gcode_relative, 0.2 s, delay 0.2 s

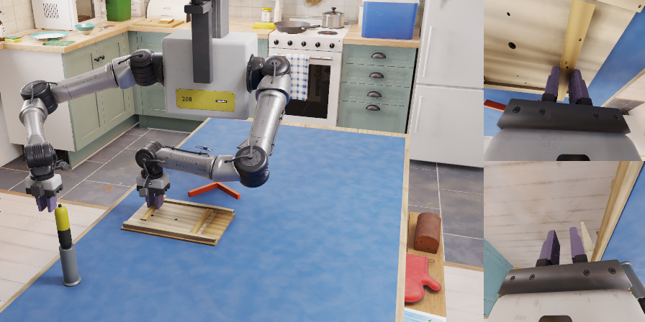R 480 -409 80, 0 0 -100, -3 100 0, 21. L 340 -109 50, -4 1 -100, -9 -100 -1, 20. Base. Camera 1761 477 877, -89 -19 -41, -20 98 0

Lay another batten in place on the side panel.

T2 G91 G1 X0.4 Y-0.1 Z-4.0 A0.1 B0.3 C0.0 S0.0
